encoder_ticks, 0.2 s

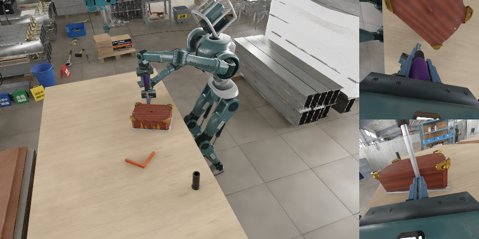R joints 26 28 -43 71 -45 49 -104, 509 -48 75, 26 96 -6, 96 -26 0, 2. L joints 111 -2 -116 65 -59 76 -31, 511 -40 245, 0 0 -100, 100 0 0, 34. Torso joints 398. Base. Camera 767 1464 1185, -24 -72 -65, -95 33 -2
2348,2367,1556,2861,1536,2611,870,2,3310,2027,723,2792,1377,2917,1691,34,398,0,0,2048

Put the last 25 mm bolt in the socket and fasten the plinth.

2348,2367,1556,2860,1536,2611,870,17,3309,2028,725,2790,1379,2919,1689,0,398,0,0,2048
